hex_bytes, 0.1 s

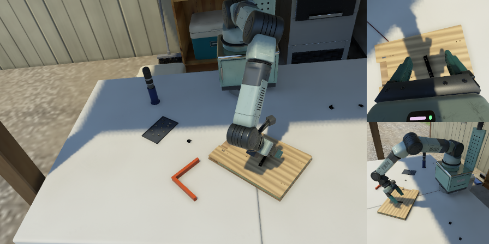R 171 818 709, 44 79 42, 69 -1 -72, 82. Camera 1654, -11 67 74, 99 16 0

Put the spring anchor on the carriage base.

7ED8098008DA7736BC1F8
